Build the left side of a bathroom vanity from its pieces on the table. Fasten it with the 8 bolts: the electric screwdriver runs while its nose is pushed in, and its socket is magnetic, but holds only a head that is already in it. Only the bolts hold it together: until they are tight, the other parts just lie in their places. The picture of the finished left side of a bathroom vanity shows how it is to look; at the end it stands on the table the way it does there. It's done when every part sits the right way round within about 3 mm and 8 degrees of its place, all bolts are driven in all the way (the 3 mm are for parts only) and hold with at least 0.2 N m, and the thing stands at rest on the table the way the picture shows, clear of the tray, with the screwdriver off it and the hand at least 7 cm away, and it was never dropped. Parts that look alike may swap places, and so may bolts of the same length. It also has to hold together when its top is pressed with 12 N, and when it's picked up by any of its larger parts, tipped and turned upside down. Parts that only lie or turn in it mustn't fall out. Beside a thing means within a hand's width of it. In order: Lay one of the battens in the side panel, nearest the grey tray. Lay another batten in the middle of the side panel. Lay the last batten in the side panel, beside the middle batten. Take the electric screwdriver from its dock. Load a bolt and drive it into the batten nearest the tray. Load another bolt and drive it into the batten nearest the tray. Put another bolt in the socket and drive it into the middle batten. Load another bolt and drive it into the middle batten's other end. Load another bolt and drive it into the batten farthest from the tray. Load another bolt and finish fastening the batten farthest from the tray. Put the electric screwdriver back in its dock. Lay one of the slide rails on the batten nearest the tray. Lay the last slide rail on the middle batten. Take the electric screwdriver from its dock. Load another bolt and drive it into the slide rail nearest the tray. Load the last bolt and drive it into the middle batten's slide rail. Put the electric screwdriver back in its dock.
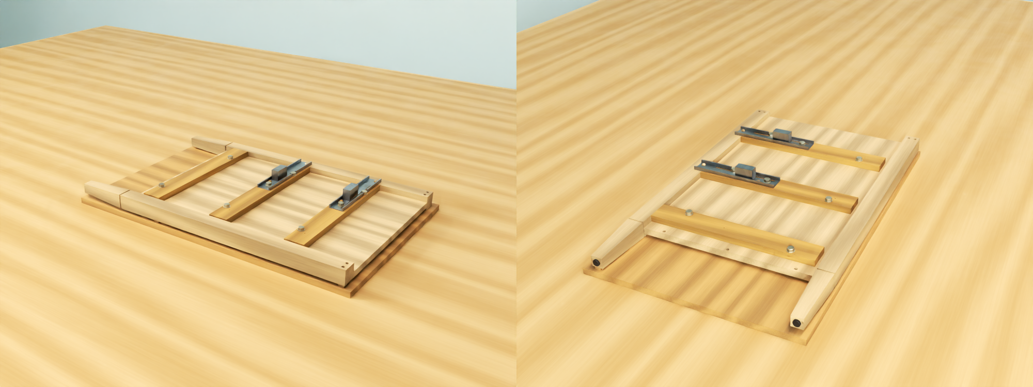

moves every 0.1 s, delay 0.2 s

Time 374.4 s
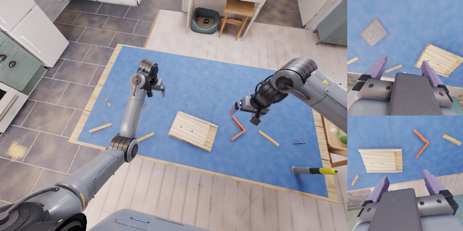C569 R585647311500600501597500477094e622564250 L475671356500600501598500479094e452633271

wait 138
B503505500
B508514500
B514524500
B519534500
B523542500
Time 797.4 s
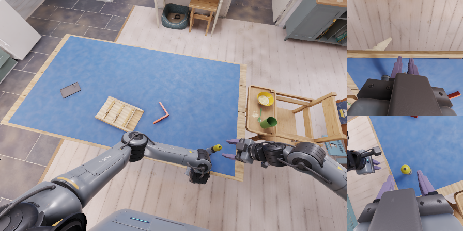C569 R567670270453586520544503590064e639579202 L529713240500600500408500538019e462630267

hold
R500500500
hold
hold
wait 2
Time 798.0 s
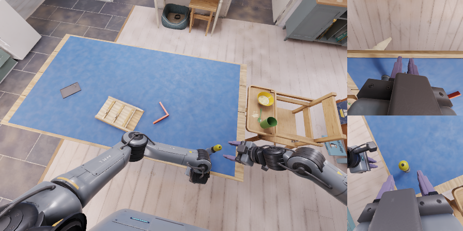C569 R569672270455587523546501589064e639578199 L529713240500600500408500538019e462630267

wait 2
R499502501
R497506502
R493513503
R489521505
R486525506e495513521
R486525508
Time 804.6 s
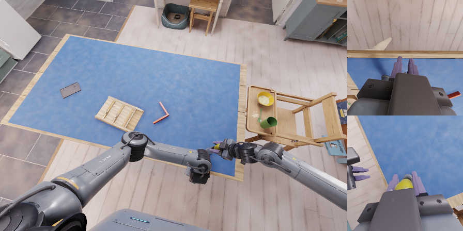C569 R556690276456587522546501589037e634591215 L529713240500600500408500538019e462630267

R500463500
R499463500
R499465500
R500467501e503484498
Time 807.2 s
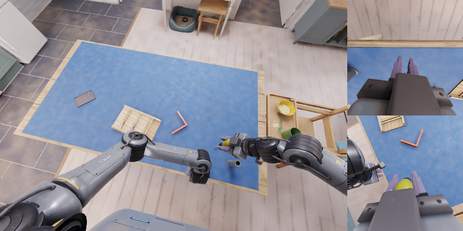C569 R557658280456587523547501588037e641576211 L529711245500600500408500539019e465627271

B521566500
B521567500
B522567500
B522567500
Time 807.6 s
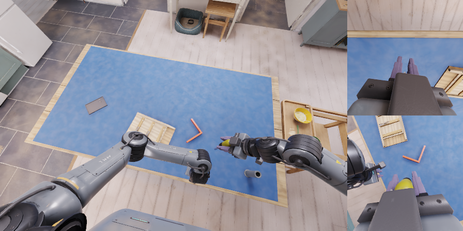C569 R552661278456587523547501588037e637579209 L524714243500600500408500539019e461630269

B521566500
B521565499
B520563499
B520561500
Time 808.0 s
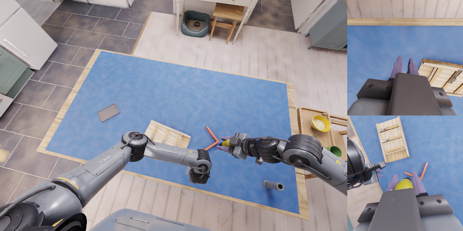C569 R555661277456587523547501588037e639579208 L526715242500600500408500539019e463631268

B519557500
B517553500
B515549500
B514545500
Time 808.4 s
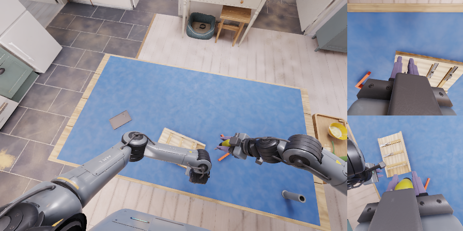C569 R548661281456587523548501588037e631579211 L520715246500600500408500540019e456631273

B513540500
B511534500
B509528500
B507521500
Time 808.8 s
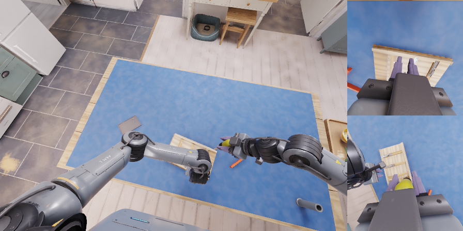C568 R556658276456587523547501588037e639576207 L528712241500600500408500539019e463628267

B505515500
B503509500
hold
hold
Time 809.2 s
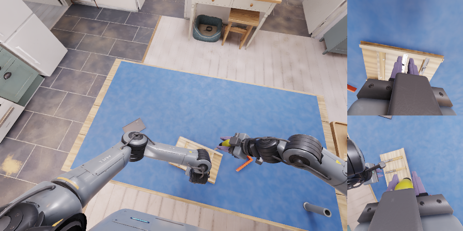C569 R557659277456587523548501588037e638576209 L529712242500600500408500540019e462628270

hold
hold
hold
hold
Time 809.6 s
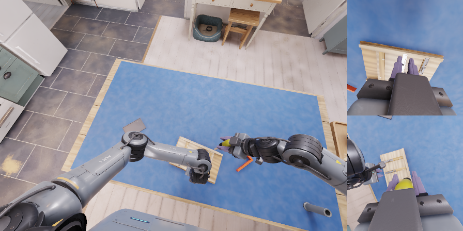C569 R558658277456587523548501588037e638576209 L529712242500600500408500540019e462628270

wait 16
R497499501500501500500 L497500503500501500500e498497505
R491497503 L491500507500502499505e494492513
R481496506500503500500 L482501516500505499500e487484524
R470494509500505500500 L474501524501508498503e476482529
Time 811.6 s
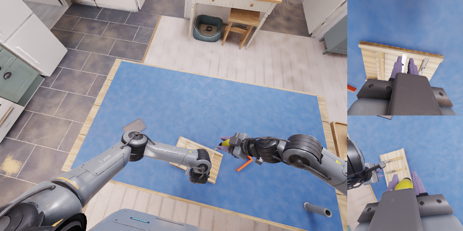C569 R557658277456587524548501588037e638577209 L529712242500600500408500540019e462628271

R462494512500506500500 L468502530501509497500
R460494513500507500500 L465503532500509498500
R459493512500507500500 L465502533501510498500
R460493512500507500500 L467501533501510497503
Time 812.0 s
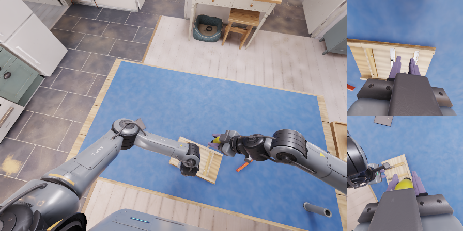C569 R545657281458587527554501584037e634580221 L518712252503600501413502550023e452621282

R459493512500507500500e472505546 L466502533501510497500
R459493513500507500500 L465503533501510497505
R461494512500507500500 L465503533501510498500
R462494511500506500500 L465503533502510498500e463479506
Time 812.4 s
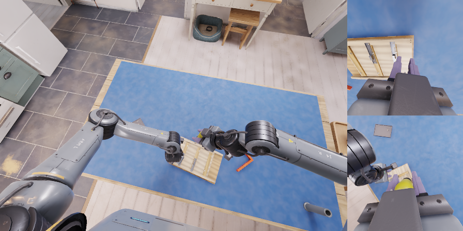C569 R527654286461587531563501578037e624584241 L503713267507600502422504562022e433615290

R470494508500505500500 L466503532502510497500
R479495505500503500500 L465503532502510497503
R489498502500502500500 L466503530502510498500
L467501530502510498500
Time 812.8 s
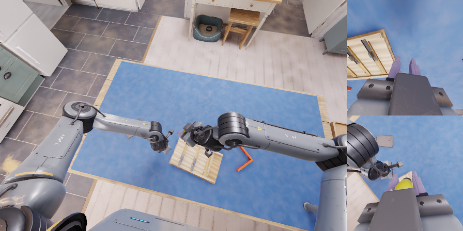C569 R511652291464586535570500572037e609585257 L487715282511599503433505574027e416607292

L466501531502510497500
R500499500 L464503532502510497503
L464503532502509498500
L466501533502509498500
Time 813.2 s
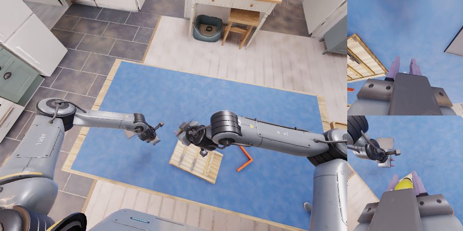C569 R508651292464586536571500570037e606585259 L472716295515599504445505584030e402600291

L466500533503510498500
L465501532503510498503
L467502531503509498500e490490498
L468502529503509498500
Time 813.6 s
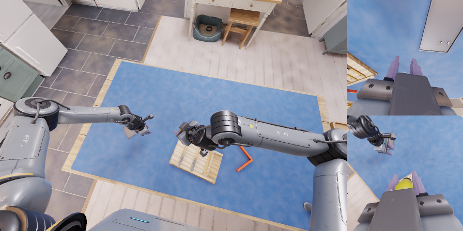C569 R508651292464586536571500570037e606585259 L457716310519598505459503591033e393594289

L475507523502508498500
L483514516501505499500
L492516509
L497513503
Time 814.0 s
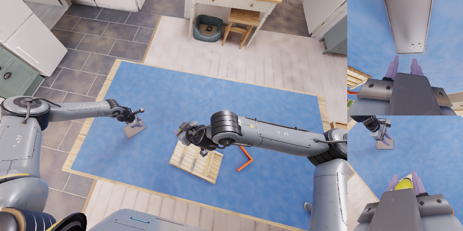C569 R508651292464586535571500570037e606585259 L443718322523597506472501596036e390591288

L499508500
L500503500
hold
L500500500
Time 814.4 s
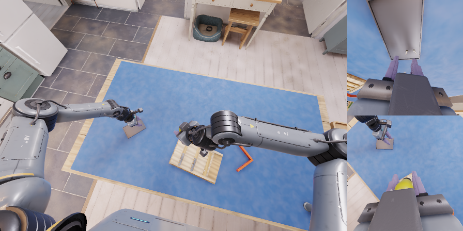C569 R508651292464586535571500570037e606585259 L441724325523597506473500596036e393595289

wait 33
L500501500500500500493
L500503501
L501506501500501500478
L501508500
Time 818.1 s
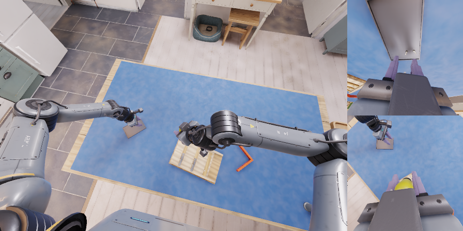C569 R508651292464586535571500570037e606585259 L441724325523597506473500596036e393595289

L500510500500501500479
L500510500
L500508500
L500505500
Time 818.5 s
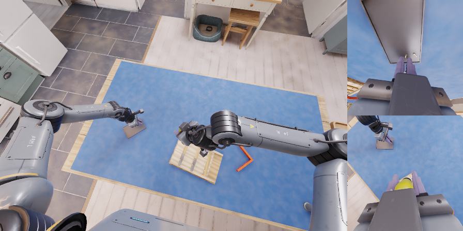C569 R508651292464586535571500570037e606585260 L441728325523597506475500597009e395598289

L500503500
L500502500501500500491
hold
hold
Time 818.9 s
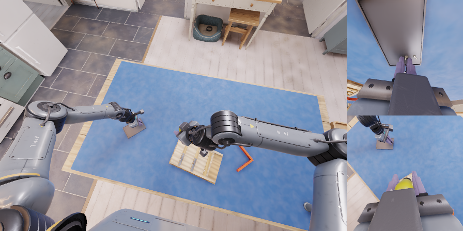C569 R508651292464586536571500570037e606585259 L441730325523597506475500597004e397599289

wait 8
L500498500
L500492500
L501483501500498499500
L502477500499496499500
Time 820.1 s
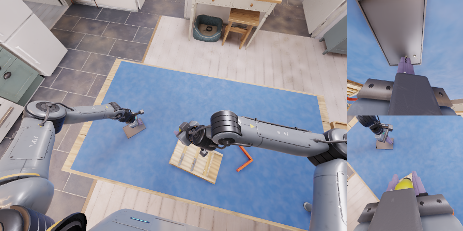C569 R508651292464586535571500570037e606585259 L441729324523597507475500597002e396599288

L507479496499490497500
L513485492499481494500
L516491488499475492500
L517493487498472491500
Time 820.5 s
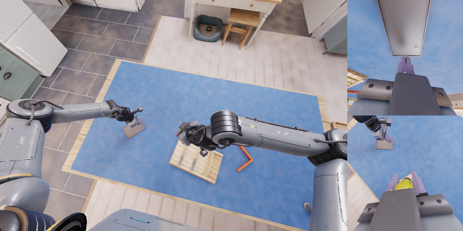C569 R508651292464586536571500570037e606585259 L443720324526596509463501593002e390594287

L518494488497471489500
L518493488497472488500e488505487
L518493487496472488500
L518494487496472487500
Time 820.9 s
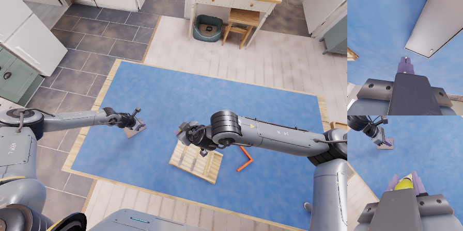C569 R508651292464586535571500570037e606585259 L451717318534592518429513569002e383596281

L518495486495473486500
L517494487495473486500
L518493488494473485500
L519493487493474484500
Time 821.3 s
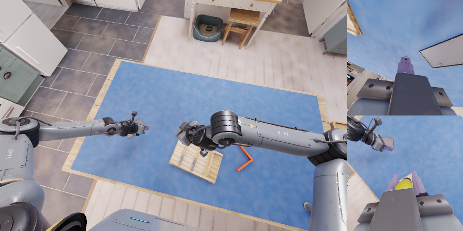C569 R508651292464586535571501570037e606585259 L459714312542586528411533532002e379599275

L518493486493475484500
L517493487493476483500
L518493487492476482500
L518493486491476482500e501512490
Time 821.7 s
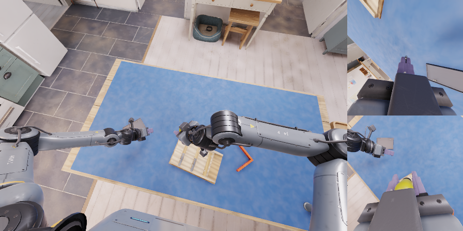C569 R508651292464586535571500570037e606585259 L467710306550578537418556492002e377604269

L518493486491477481500
L517493486491478481500
L518493486490479480500
L518493487490480479500
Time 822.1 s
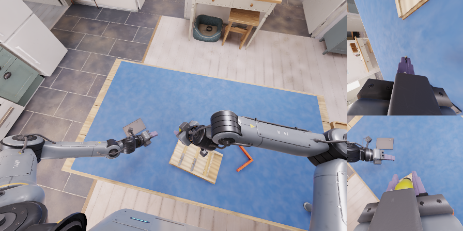C569 R508651292464586535571500570037e606585259 L474707301556569546446572457002e377610264

L517494487490481479500
L517494486489481478500
L517494486489481478500
L518493486489483478500e510518486
